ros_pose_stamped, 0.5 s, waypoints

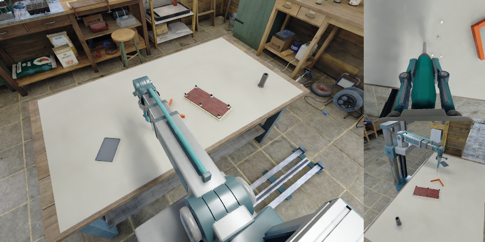R 625 -51 141, -2 -1 -100, 25 -97 0, 28. Base. Camera 17 130 902, 51 -33 -79, -54 -84 0
pose: {position: {x: 0.6254, y: -0.0510, z: 0.1406}, orientation: {x: 0.992, y: 0.128, z: -0.012, w: 0.002}}
gripper: {position: 0.0279}
base: {forward: 0.0000, left: 0.0000, turn_left: 0.000}

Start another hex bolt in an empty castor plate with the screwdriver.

pose: {position: {x: 0.6255, y: -0.0510, z: 0.1365}, orientation: {x: 0.992, y: 0.128, z: -0.009, w: -0.002}}
gripper: {position: 0.0000}
base: {forward: 0.0000, left: -0.0005, turn_left: 0.000}
